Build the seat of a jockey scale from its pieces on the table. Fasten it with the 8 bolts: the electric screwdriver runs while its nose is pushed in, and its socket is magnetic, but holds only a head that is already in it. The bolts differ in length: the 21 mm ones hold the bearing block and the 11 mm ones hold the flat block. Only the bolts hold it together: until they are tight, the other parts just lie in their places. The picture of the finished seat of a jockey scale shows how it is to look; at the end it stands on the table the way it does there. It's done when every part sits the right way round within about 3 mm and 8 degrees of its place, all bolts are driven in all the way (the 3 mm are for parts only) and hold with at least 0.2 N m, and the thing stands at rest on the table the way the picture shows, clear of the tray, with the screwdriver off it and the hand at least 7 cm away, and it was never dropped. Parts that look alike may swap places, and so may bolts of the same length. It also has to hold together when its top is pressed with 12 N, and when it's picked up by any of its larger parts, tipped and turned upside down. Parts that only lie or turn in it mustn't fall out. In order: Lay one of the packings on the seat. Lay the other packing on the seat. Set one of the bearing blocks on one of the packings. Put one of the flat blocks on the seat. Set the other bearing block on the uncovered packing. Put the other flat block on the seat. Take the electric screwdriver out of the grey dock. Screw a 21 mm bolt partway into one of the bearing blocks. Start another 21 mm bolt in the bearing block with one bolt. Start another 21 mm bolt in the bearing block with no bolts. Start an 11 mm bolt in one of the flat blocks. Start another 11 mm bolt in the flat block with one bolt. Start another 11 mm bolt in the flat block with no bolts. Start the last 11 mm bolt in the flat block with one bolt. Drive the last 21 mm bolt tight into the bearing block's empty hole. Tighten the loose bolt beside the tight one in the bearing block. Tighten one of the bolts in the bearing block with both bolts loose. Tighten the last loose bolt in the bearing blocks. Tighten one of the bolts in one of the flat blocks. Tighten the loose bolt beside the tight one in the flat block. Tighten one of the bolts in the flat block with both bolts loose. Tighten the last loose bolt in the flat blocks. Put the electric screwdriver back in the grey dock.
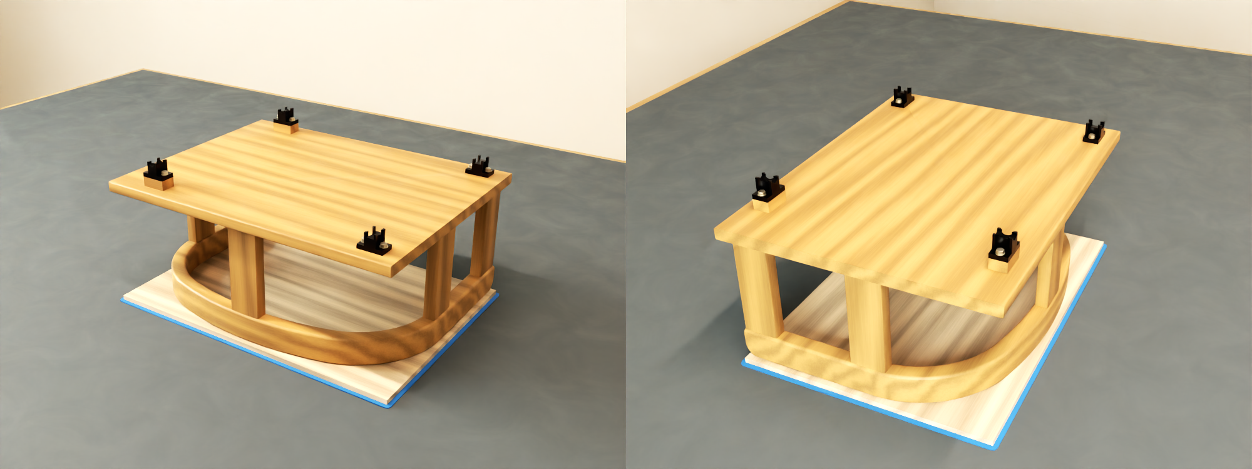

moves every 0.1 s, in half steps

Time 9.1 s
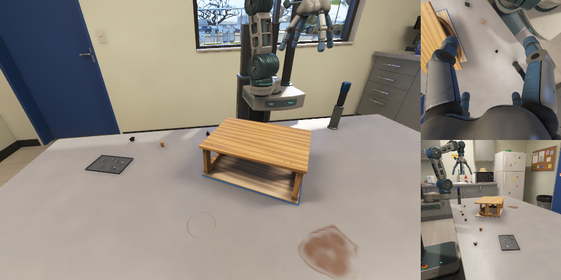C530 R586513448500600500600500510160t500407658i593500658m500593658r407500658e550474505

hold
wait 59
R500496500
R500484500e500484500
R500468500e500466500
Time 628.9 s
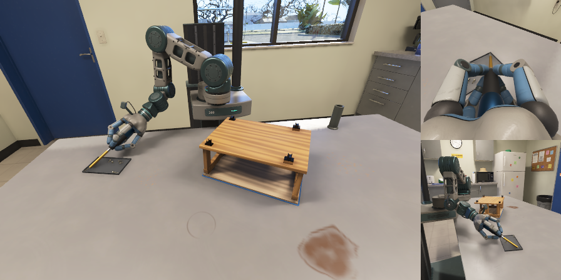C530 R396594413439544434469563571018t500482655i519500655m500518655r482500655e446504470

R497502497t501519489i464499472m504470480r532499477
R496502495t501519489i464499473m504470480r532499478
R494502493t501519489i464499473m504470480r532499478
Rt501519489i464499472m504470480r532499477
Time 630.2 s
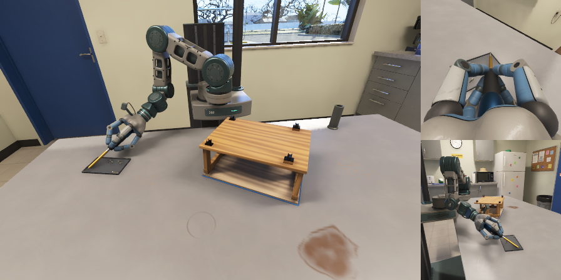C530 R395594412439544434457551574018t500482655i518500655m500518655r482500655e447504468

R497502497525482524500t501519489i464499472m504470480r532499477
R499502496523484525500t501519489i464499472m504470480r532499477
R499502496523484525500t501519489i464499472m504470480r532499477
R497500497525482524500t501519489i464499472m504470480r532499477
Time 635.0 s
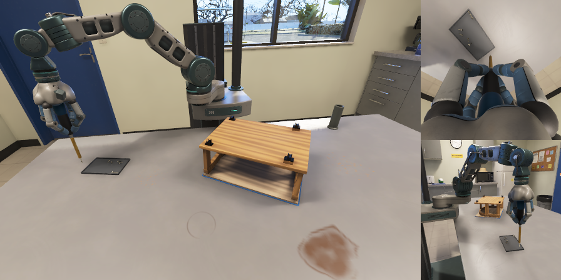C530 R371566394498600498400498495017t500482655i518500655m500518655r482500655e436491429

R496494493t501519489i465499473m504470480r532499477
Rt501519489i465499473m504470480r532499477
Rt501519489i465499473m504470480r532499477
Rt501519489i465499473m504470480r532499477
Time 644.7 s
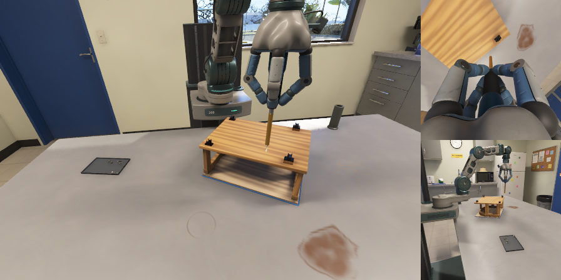C530 R532530350500600500467500406017t500482655i518500655m500518655r482500655e514476419

R550504486500490500500t501519489m504470480
R546508487500490500500t501519489m504470480
R529508492t501519489m504470480
R512504499498498499500t501519489m504470480
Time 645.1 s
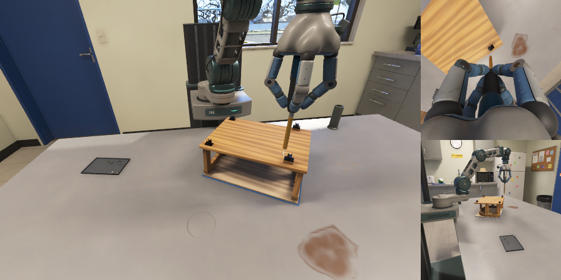C530 R541532348499600501473500404017t500482655i518500655m500518655r482500655e519480415

Rt501519489m504470480
R501498502500498500500t501519489m504470480
Rt501519489m504470480
Rt501519489m504470480
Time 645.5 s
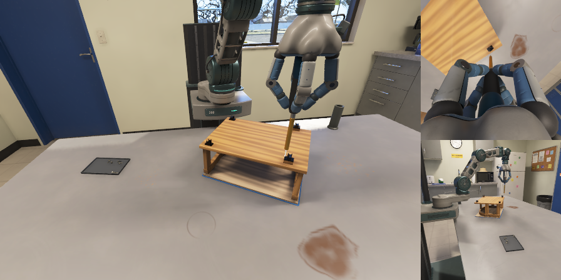C530 R542532348500600500474500404017t500482655i518500655m500518655r482500655e519480415

Rt501519489m504470480
Rt501519489m504470480
Rt501519489m504470480
Rt501519489m504470480
Rt501519489m504470480
Rt501519489m504470480
Rt501519489m504470480
Rt501519489m504470480
Rt501519489m504470480
Rt501519489m504470480
Rt501519489m504470480
Rt501519489m504470480
Rt501519489i465500474m504470480
Rt501519489m504470480
Rt501519489m504470480
Rt501519489m504470480
Rt501519489m504470480
Rt501519489m504470480
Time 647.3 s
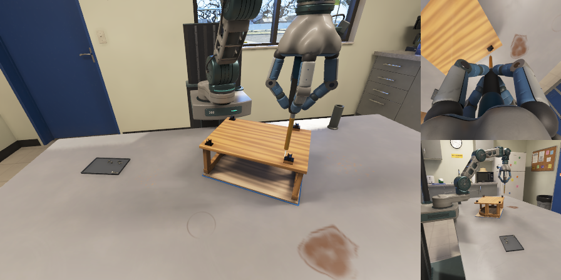C530 R541532348500600500474500404017t500482655i518500655m500518655r482500655e519480415

Rt501519489m504470480
Rt501519489m504470480
Rt501519489m504470480
Rt501519489m504470480
Rt501519489m504470480
Rt501519489m504470480
Rt501519489m504470480
Rt501519489m504470480
Rt501519489m504470480
Rt501519489m504470480
Rt501519489m504470480
Rt501519489m504470480r533500477
Rt501519489m504470480
Rt501519489m504470480
Rt501519489m504470480
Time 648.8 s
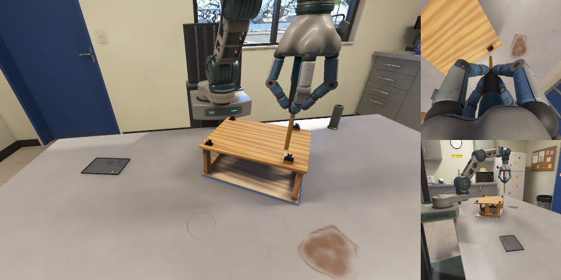C530 R541532348500600500474500404017t500482655i518500655m500518655r482500655e519480415

Rt501519489m504470480
R504498505t501519489m504470480
R508498512t501519489m504470480
R511498518t501519489m504470480
R511500518t501519489m504470480
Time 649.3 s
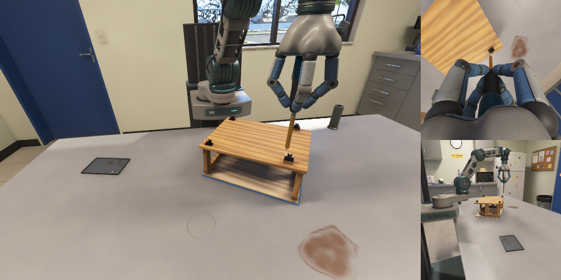C530 R543532350500600500474500404017t500482655i518500655m500518655r482500655e519478417

R508504512t501519489m504470480
R506508507t501519489m504470480e492500500
R504510501t501519489m504470480e477508484
R498512501t501519489m504470480e468510475
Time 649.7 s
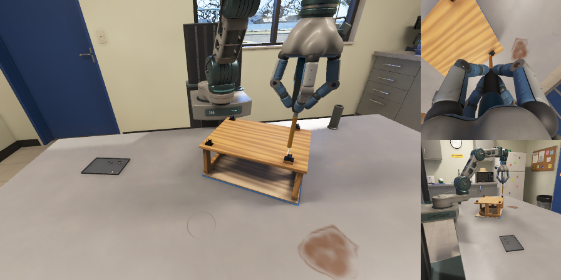C530 R545534351499600500474500404017t500482655i518500655m500518655r482500655e517479416

R495516504t501519489m504470480
R497514505t501519489m504470480
R499510504t501519489m504470480
R496506501t501519489m504470480
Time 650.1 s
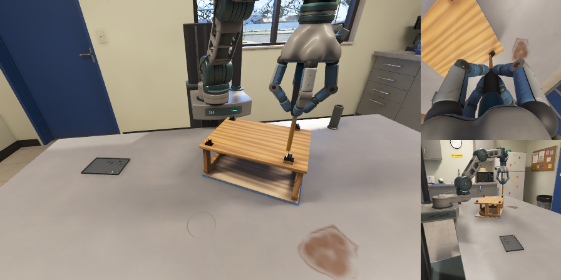C530 R545536351499600500474500404017t500482655i518500655m500518655r482500655e513480413

R496506501t501519489m504470480
R501506502t501519489m504470480
R501506502t501519489m504470480
Rt501519489m504470480
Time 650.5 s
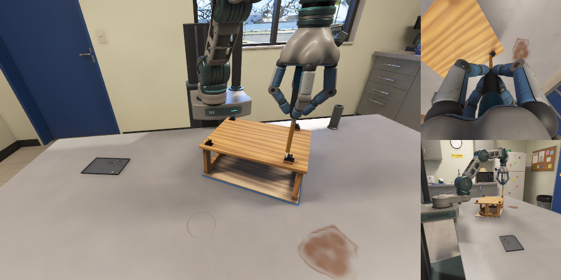C530 R544537352500600500474500404017t500482655i518500655m500518655r482500655e511481412

R500502500t501519489m504470480
Rt501519489m504470480
R500502500t501519489m504470480
Rt501519489m504470480
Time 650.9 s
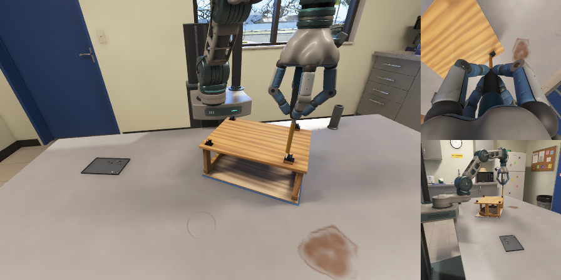C530 R544537351500600500474500404017t500482655i518500655m500518655r482500655e511482411

Rt501519489m504470480
Rt501519489m504470480
Rt501519489m504470480
Rt501519489m504470480
Rt501519489m504470480
R500500500t501519489m504470480
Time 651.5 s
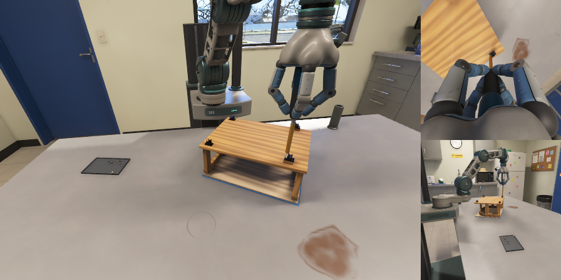C530 R544538351500600500474500404017t500482655i518500655m500518655r482500655e511482411

R501496502t501519489m504470480
Rt501519489m504470480
R500496500t501519489m504470480
Rt501519489m504470480
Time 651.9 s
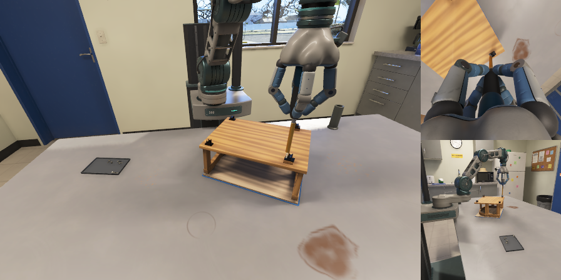C530 R544537352500600500474500404017t500482655i518500655m500518655r482500655e512481412

Rt501519488m504470479
Rt501519488m504470479
Rt501519489m504470480
Rt501519489m504470480
R499502502t501519489m504470480
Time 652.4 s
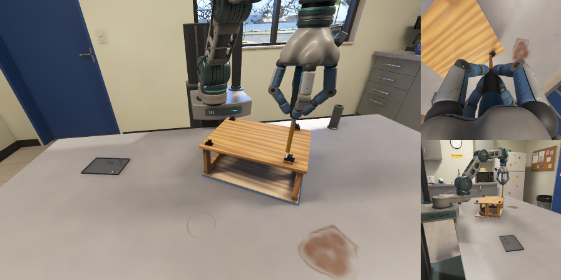C530 R544537352500600500474500404017t500482655i518500655m500518655r482500655e512481412

R499506502t501519489m504470480
R498506501t501519488m504470479
R498508501t501519488m504470479
R499510498t501519489m504470480
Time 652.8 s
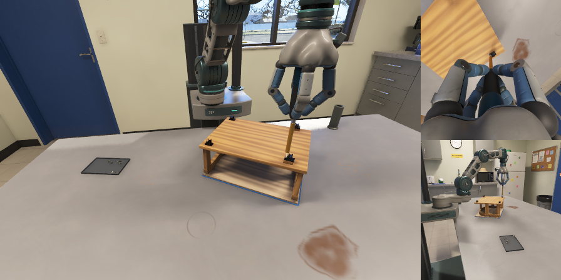C530 R544538352500600500474500404017t500482655i518500655m500518655r482500655e510482411

Rt501519489m504470480
Rt501519489m504470480
R500506500t501519489i466500474m504470480
Rt501519489m504470480
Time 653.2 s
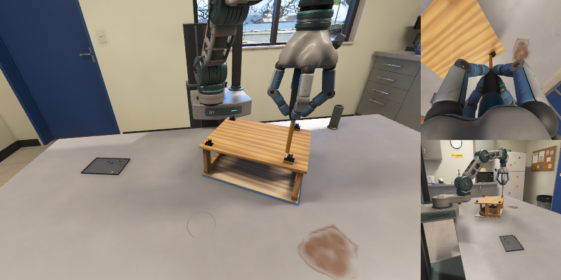C530 R544538352500600500474500403017t500482655i518500655m500518655r482500655e509482411

Rt501519489m504470480
Rt501519489m504470480
Rt501519489m504470480
Rt501519489m504470480r533500476
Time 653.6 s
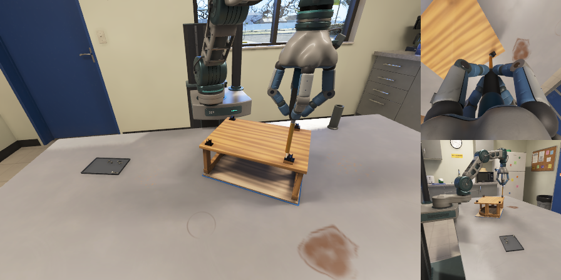C530 R544538352500600500474500403017t500482655i518500655m500518655r482500655e509483411

Rt501519489m504470480
R499504498t501519489m504470480
R499496498t501519489m504470480
R499492498t501519489m504470480
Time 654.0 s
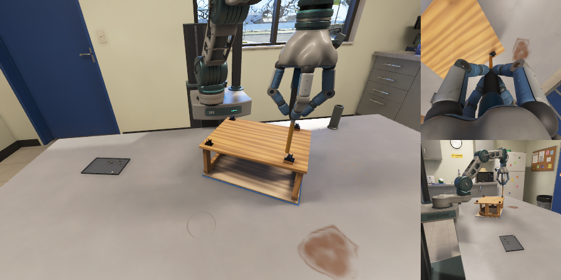C530 R544538352500600500474500403017t500482655i518500655m500518655r482500655e510482411

R500494500t501519489m504470480
R500494500t501519489m504470480
R501496504t501519489m504470480
R505498505t501519489m504470480
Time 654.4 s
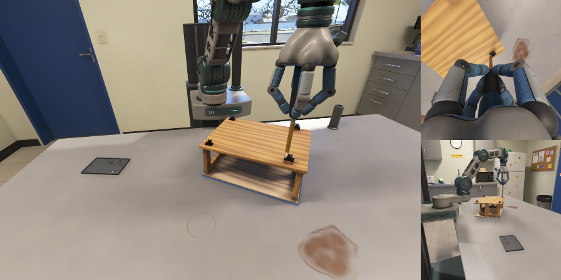C530 R544537352500600500474500404017t500482655i518500655m500518655r482500655e511481412

Rt501519489m504470480
Rt501519489m504470480
R500502500t501519489m504470480
R500504500t501519489m504470480
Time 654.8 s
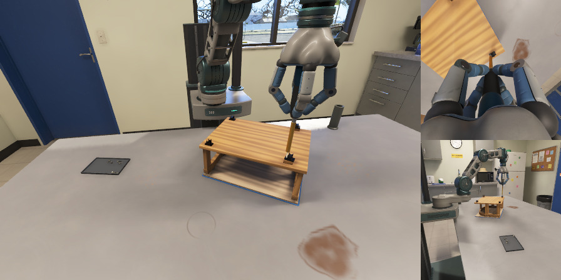C530 R545537352500600500474500404017t500482655i518500655m500518655r482500655e511481412

R500504500t501519489m504470480
R501506502t501519489m504470480
R500508500t501519489m504470480
R498510501t501519489m504470480
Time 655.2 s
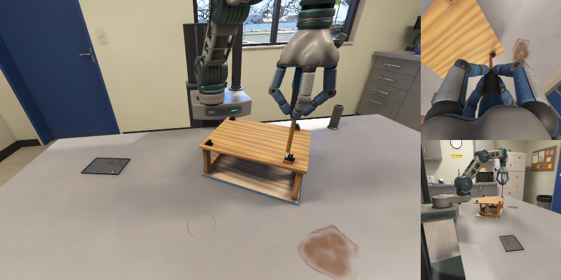C530 R545538352500600500474500404017t500482655i518500655m500518655r482500655e510482411

R500508500t501519489m504470480
Rt501519489m504470480
Rt501519489m504470480
Rt501519489m504470480
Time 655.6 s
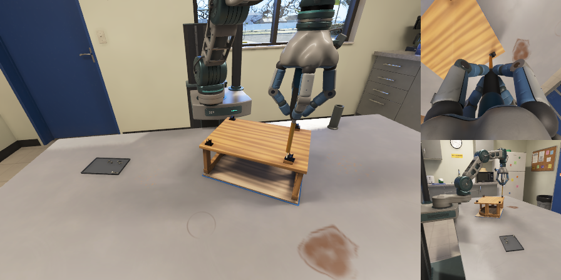C530 R545538352500600500474500403017t500482655i518500655m500518655r482500655e510483411

Rt501519489m504470480
Rt501519489m504470480
Rt501519489m504470480
Rt501519489m504470480
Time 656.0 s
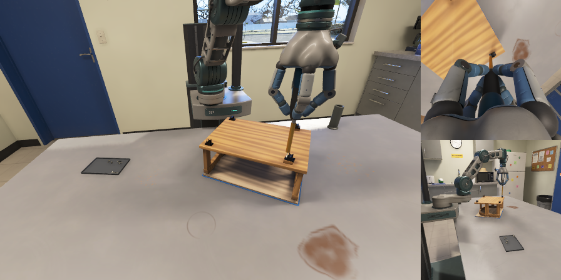C530 R545538352500600500474500403017t500482655i518500655m500518655r482500655e510483411

Rt501519489m504470480
R499500498t501519489m504470480
R499494498t501519489m504470480
R502492499t501519489m504470480
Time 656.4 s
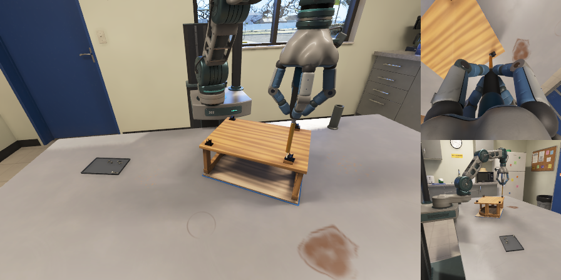C530 R545538352500600500474500404017t500482655i518500655m500518655r482500655e511481412

Rt501519489m504470480
R498496501t501519489m504470480
R496496501t501519489m504470480
R496498499t501519489m504470480
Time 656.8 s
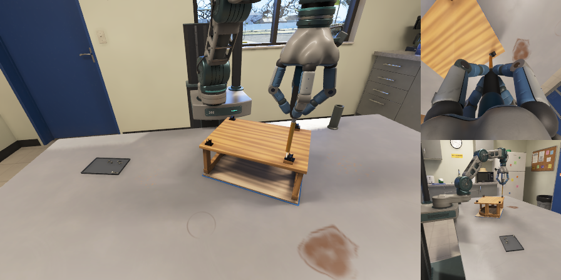C530 R544537352500600500474500404017t500482655i518500655m500518655r482500655e511481412

Rt501519489m504470480
Rt501519489m504470480
R500500500t501519489m504470480
R500504500t501519489m504470480
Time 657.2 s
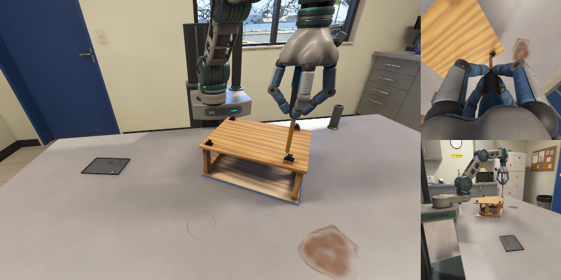C530 R544537352500600500474500404017t500482655i518500655m500518655r482500655e511481412

R500506500t501519489m504470480
R501506502t501519489m504470480
R500508500t501519489m504470480
R500508500t501519489m504470480
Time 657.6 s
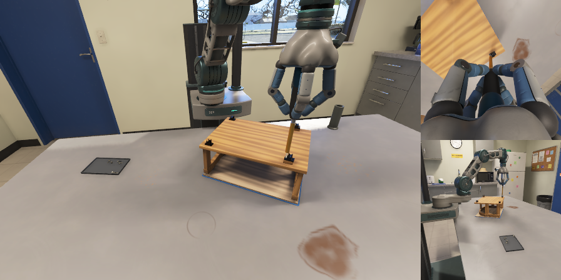C530 R544538352500600500474500404017t500482655i518500655m500518655r482500655e510482411

Rt501519489m504470480
Rt501519489m504470480
R499506498t501519489m504470480
Rt501519489m504470480
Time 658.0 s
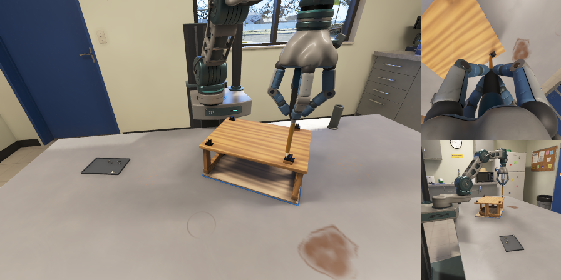C530 R544538352500600500474500403017t500482655i518500655m500518655r482500655e510482411

Rt501519489m504470480
Rt501519489m504470480
Rt501519489m504470480
Rt501519489m504470480
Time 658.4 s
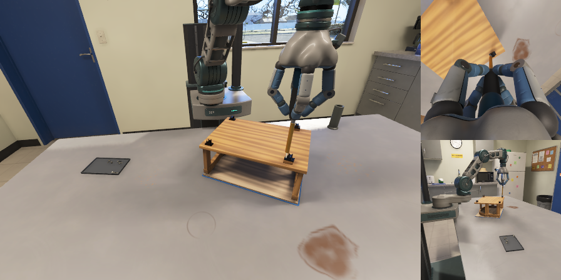C530 R544538352500600500474500403017t500482655i518500655m500518655r482500655e510482411

R500504500t501519489m504470480
R501498498t501519489m504470480
R499490498t501519489m504470480
Rt501519489m504470480
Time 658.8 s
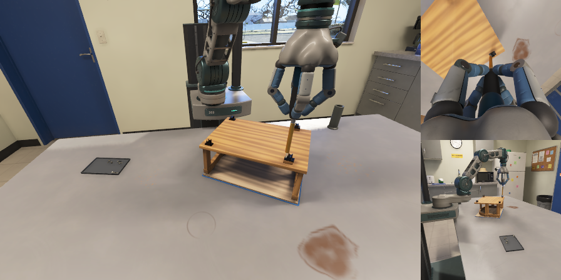C530 R544537352500600500474500404017t500482655i518500655m500518655r482500655e511481412

R500494500t501519489m504470480
R501496498t501519489m504470480
R505498496t501519489m504470480
R503498497t501519489m504470480
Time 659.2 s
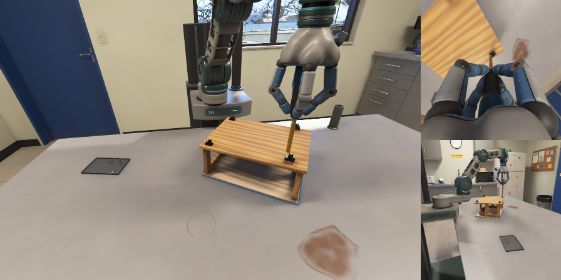C530 R545537351500600500474500404017t500482655i518500655m500518655r482500655e512481412

Rt501519489m504470480
R500498500t501519489m504470480
R502502501t501519489m504470480
R501504502t501519489m504470480
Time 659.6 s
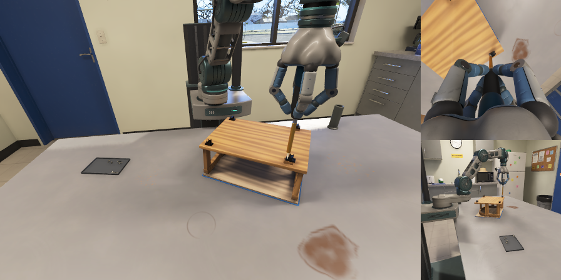C530 R545537351500600500474500403017t500482655i518500655m500518655r482500655e512481412

R498504501t501519489m504470480
R498506501t501519489m504470480
R500508500t501519489m504470480
R499508498t501519489m504470480
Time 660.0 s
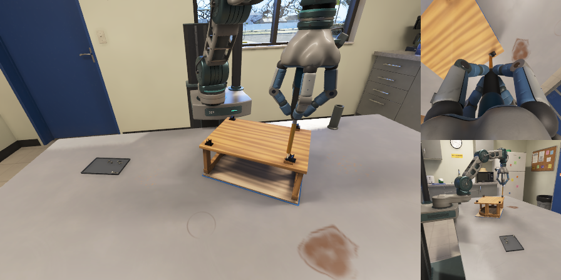C530 R545538351500600500474500404017t500482655i518500655m500518655r482500655e511482411

Rt501519489m504470480
Rt501519489m504470480
Rt501519489m504470480
Rt501519489m504470480
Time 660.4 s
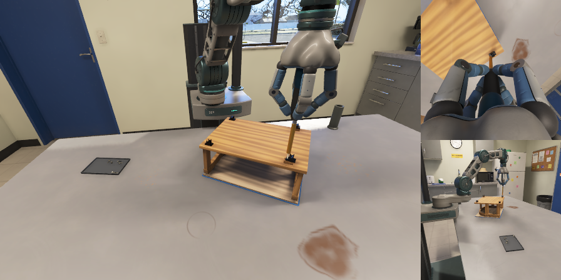C530 R545538351500600500474500404017t500482655i518500655m500518655r482500655e511482411

R500506500t501519489m504470480
Rt501519489m504470480
Rt501519489m504470480
Rt501519489m504470480
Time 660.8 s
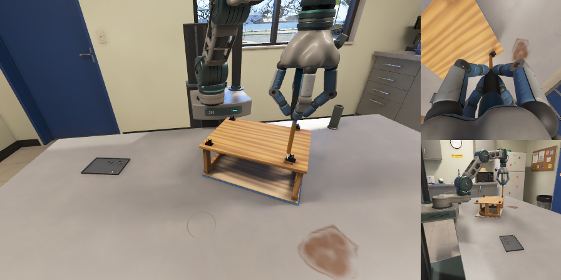C530 R545538351500600500474500403017t500482655i518500655m500518655r482500655e511482411

R499500498t501519489m504470480
R498494499t501519489m504470480
R500492500t501519489m504470480
Rt501519489m504470480
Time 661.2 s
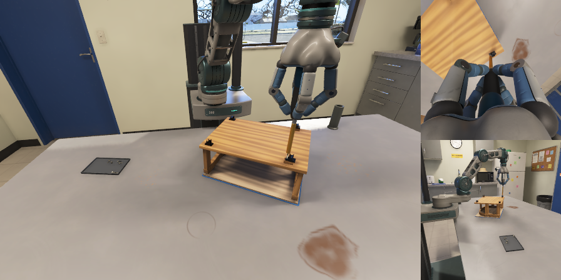C530 R545537351500600500474500403017t500482655i518500655m500518655r482500655e512481412

R498496501t501519489m504470480
R494496502t501519489m504470480
R495498504t501519489m504470480
R497498503t501519489m504470480
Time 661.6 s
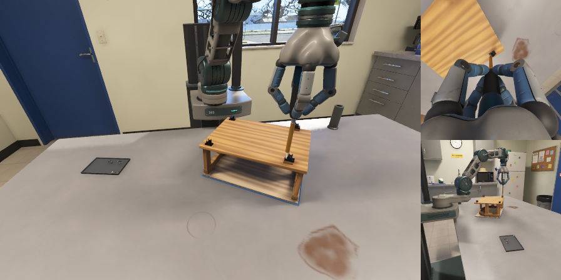C530 R544537351500600500474500404017t500482655i518500655m500518655r482500655e511481412

R498500501t501519489m504470480
R500502500t501519489m504470480
R500504500t501519489m504470480
R498504501t501519489m504470480
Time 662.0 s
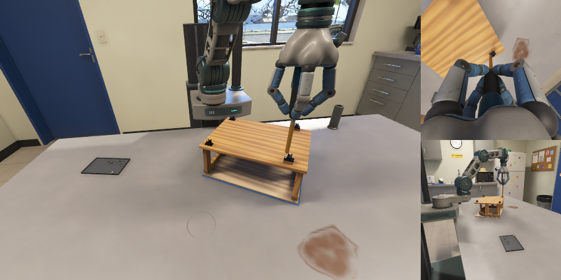C530 R544538351500600500474500404017t500482655i518500655m500518655r482500655e511482411

R500506500t501519489m504470480
R500508500t501519489m504470480
R500508500t501519489m504470480
Rt501519489m504470480
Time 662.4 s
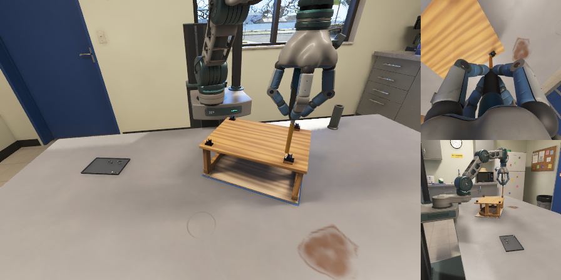C530 R544538351500600500474500404017t500482655i518500655m500518655r482500655e510482411

Rt501519489m504470480
R500500500t501519489m504470480
Rt501519489m504470480
Rt501519489m504470480
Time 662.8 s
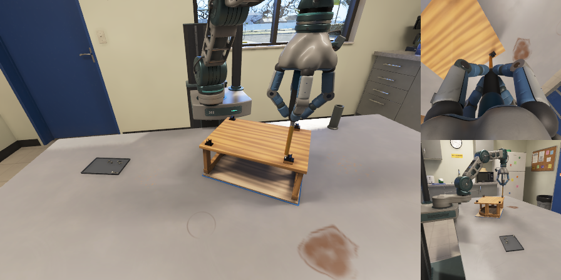C530 R544539351500600500474500404017t500482655i518500655m500518655r482500655e509483410

Rt501519489m504470480
Rt501519489m504470480
Rt501519489m504470480
Rt501519489m504470480
R500500500t501519489m504470480
R502502499t501519489m504470480
R502502501t501519489m504470480
R502502501t501519489m504470480
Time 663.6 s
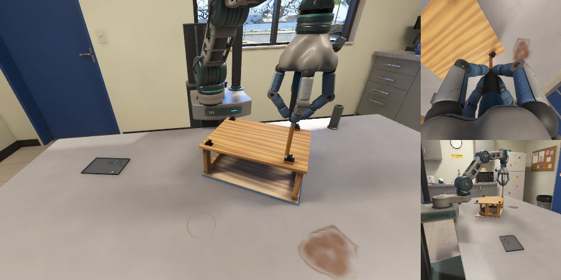C530 R544540351500600500474500404017t500482655i518500655m500518655r482500655e509483410

Rt501519489m504470480
R500500500t501519489m504470480
Rt501519489m504470480
Rt501519489m504470480
